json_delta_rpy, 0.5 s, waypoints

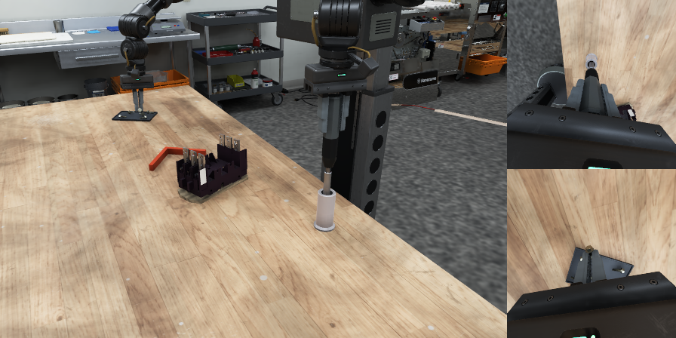R 501 -513 54, 10 10 -99, 97 -23 7, 5. L 489 393 243, -1 0 -100, 92 -39 -1, 29. Base. Camera 1113 913 540, -56 -70 -44, -78 63 -1

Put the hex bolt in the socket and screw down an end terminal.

{"right": {"position": {"x": -5.6, "y": 135.8, "z": 26.2}, "rotation": {"roll": 17.5, "pitch": -10.6, "yaw": -10.5}, "grip": 0.00}, "left": {"position": {"x": 0.2, "y": -29.3, "z": 52.1}, "rotation": {"roll": 0.1, "pitch": -0.1, "yaw": -0.1}, "grip": 0.00}}
